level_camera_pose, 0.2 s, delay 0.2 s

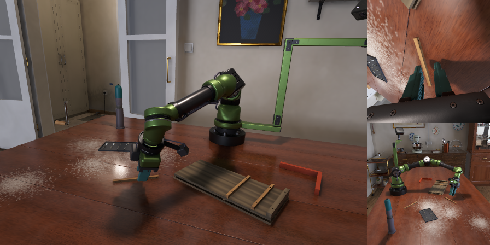R -112 327 592, -26 87 43, 20 48 -85, 23. Camera 371, 1 27 96, 100 -3 0
R472582398474587543520548415023

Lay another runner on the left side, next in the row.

R465575400483594529524532408023
